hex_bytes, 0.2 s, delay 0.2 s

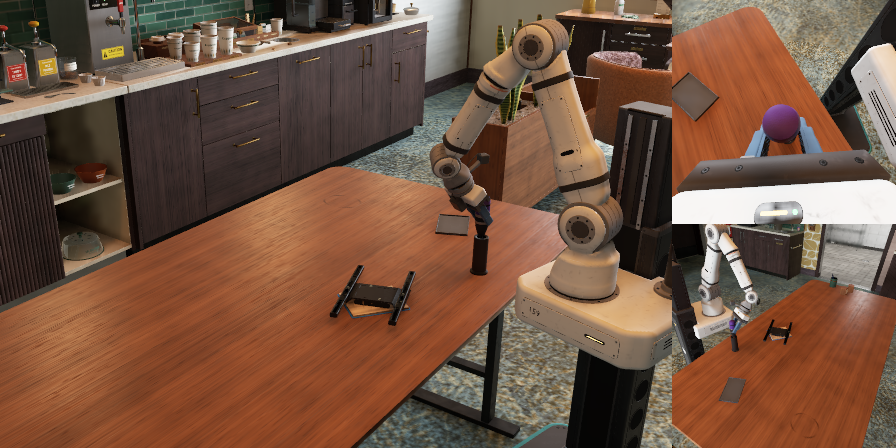R 381 771 1879, 52 80 31, 52 0 -86, 37. Base. Camera 930, 0 39 92, 100 0 0

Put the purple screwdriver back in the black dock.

7E980480F800800800FFA800800800
